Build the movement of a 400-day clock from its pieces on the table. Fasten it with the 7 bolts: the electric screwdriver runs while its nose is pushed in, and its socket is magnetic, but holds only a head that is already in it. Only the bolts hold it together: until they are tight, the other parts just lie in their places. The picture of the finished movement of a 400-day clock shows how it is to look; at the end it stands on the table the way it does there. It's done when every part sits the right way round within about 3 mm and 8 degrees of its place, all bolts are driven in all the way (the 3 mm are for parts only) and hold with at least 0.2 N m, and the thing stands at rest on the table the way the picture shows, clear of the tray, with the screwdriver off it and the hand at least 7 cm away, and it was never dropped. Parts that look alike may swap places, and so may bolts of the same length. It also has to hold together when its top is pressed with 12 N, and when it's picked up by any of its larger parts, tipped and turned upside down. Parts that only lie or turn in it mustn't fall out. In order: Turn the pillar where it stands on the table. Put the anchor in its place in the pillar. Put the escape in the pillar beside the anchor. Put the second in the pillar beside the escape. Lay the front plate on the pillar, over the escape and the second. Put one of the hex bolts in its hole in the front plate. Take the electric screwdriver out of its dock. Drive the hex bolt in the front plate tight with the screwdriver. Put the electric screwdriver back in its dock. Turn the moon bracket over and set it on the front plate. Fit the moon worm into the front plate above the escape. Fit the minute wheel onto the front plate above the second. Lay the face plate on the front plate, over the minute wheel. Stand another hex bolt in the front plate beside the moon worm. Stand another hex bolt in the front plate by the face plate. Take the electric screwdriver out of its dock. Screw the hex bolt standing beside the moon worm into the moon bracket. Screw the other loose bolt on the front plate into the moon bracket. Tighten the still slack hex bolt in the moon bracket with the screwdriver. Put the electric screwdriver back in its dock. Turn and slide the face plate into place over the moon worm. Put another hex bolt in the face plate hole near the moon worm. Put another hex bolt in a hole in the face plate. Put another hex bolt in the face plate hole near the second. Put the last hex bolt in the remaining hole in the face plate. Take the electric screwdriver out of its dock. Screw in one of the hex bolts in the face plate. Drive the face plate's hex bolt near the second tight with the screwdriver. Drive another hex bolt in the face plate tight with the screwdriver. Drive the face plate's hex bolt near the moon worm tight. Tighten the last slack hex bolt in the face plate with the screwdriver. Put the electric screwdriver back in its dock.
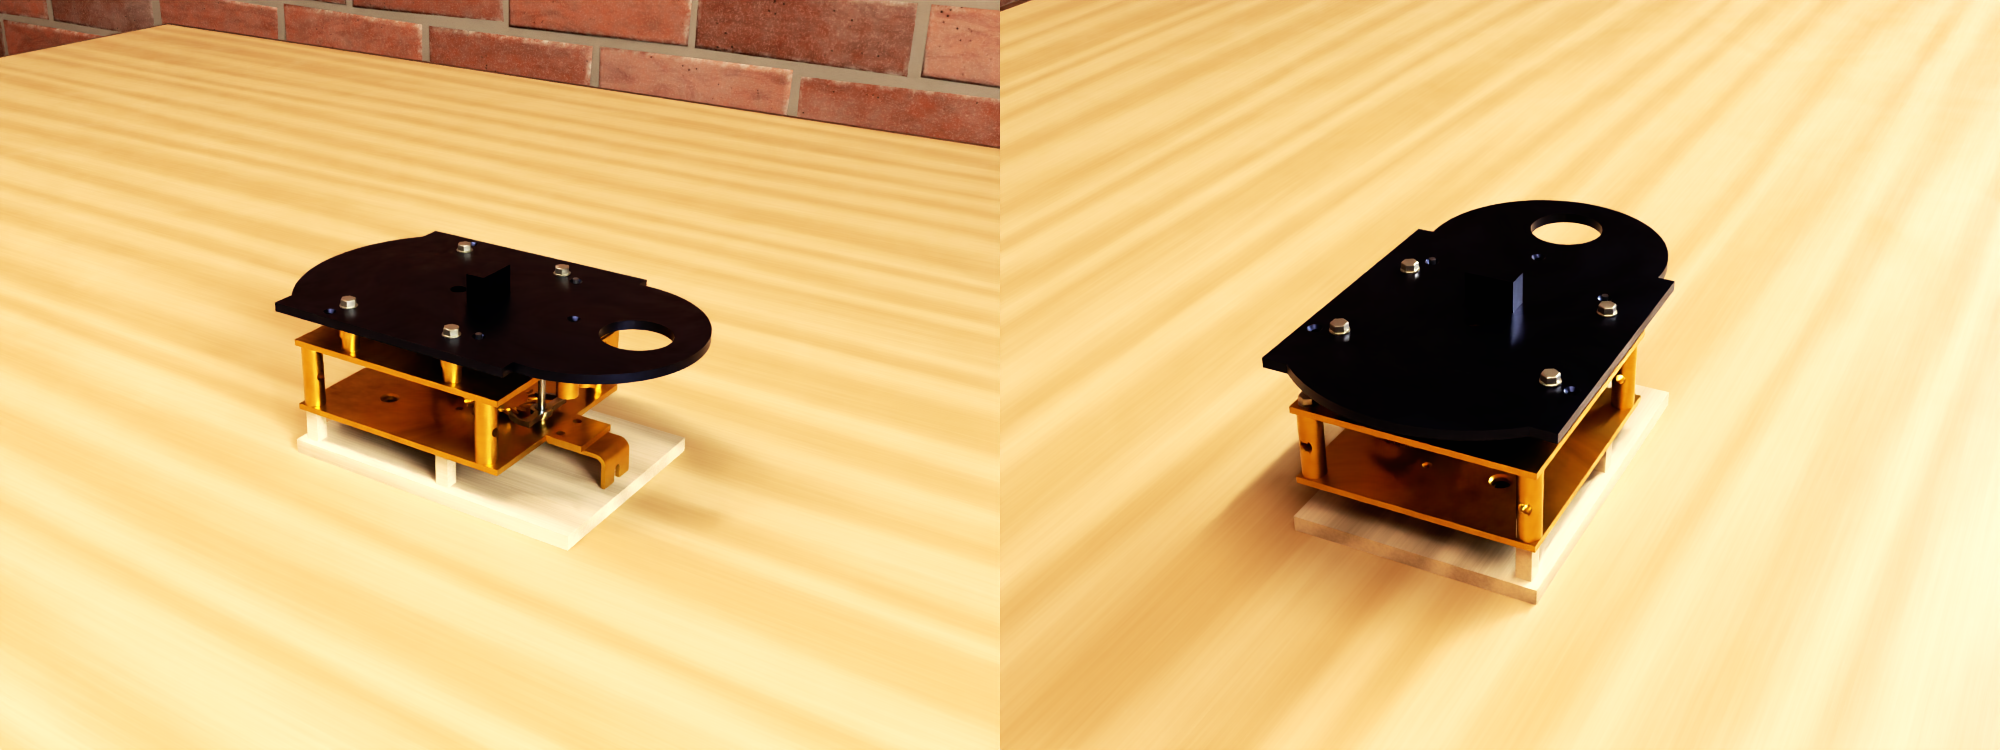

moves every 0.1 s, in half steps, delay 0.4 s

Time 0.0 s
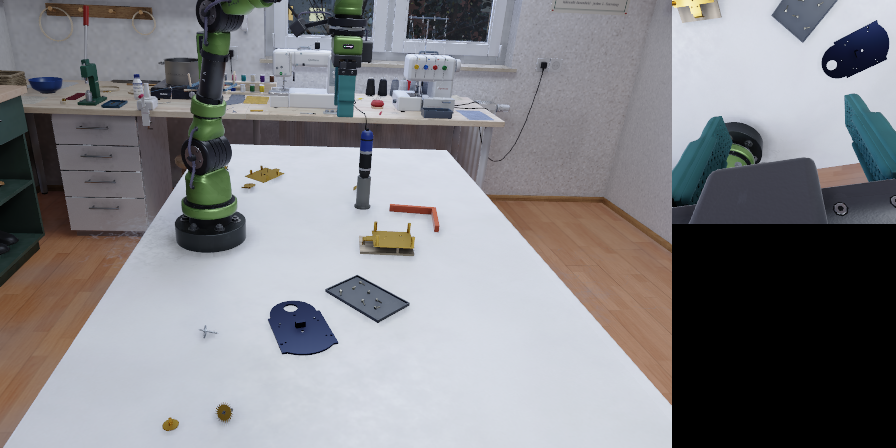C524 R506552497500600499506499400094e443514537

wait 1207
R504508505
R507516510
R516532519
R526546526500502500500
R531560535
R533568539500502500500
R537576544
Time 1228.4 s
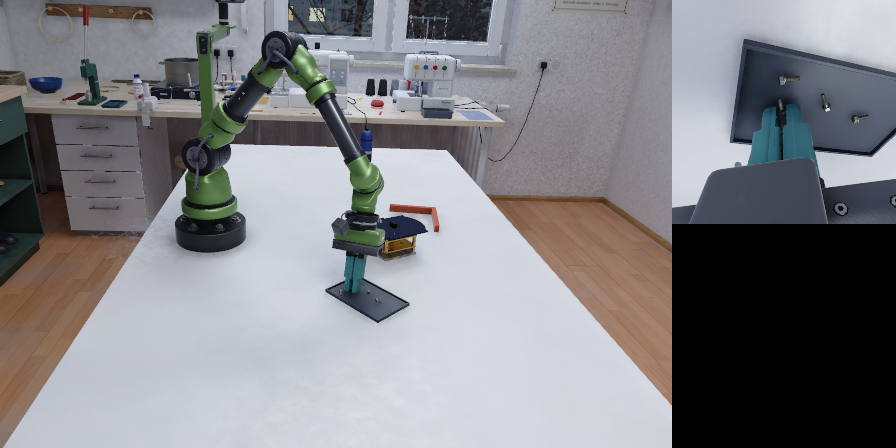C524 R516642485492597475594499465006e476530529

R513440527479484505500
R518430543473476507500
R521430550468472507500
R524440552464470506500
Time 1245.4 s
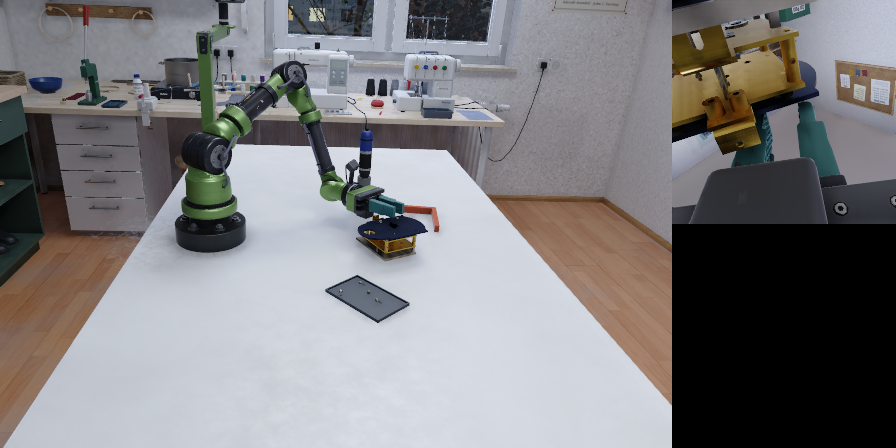C524 R544620547572497430570500572024e471552598

R496404502500500500512
R498400499e463422429
R500400500498500499511
R503402500e460442432
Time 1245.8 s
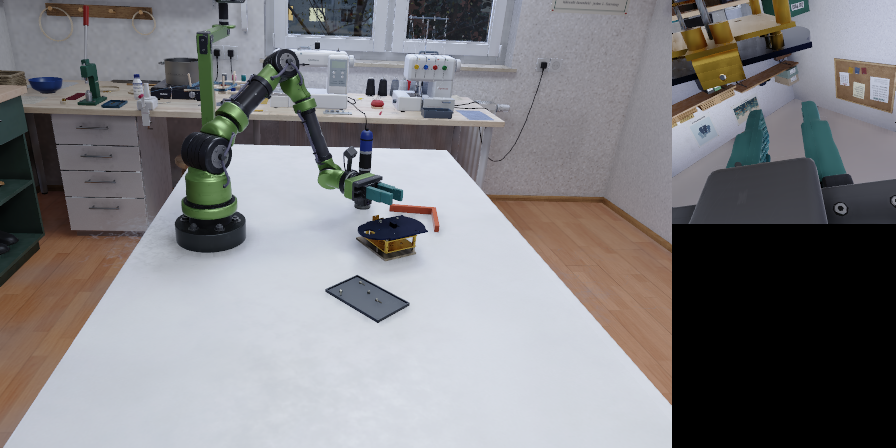C524 R542609549572498431570500572038e465540593

R503408502500500500508
R503420502
R502438501
R501458498
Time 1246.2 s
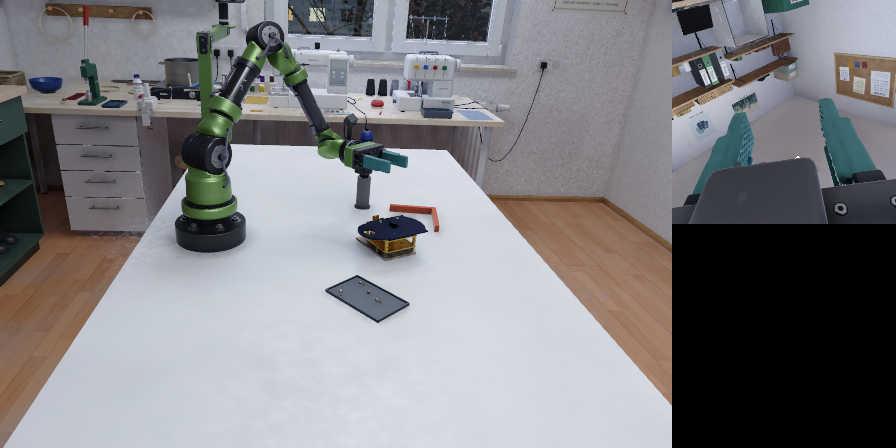C524 R542587549572498430570500572060e456524578

R500476500500500497500
R500490500
R500498500498500499505
R501500498500500500500
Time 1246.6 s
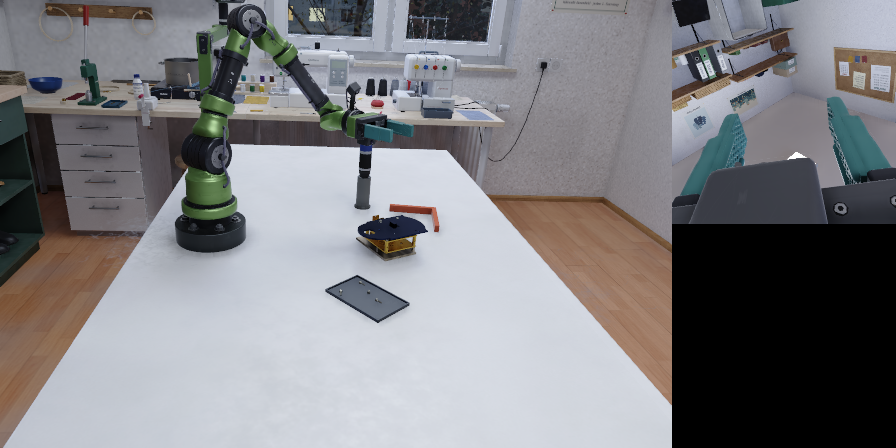C524 R542572549572498430570500572068e449518569

hold
R500500500
R499500502500500500497
hold
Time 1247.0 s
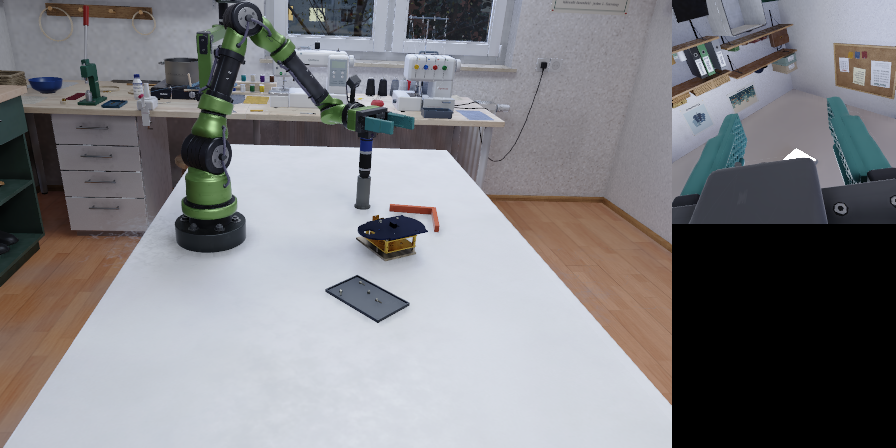C524 R542570549572497430570500572068e449518568

hold
hold
hold
hold
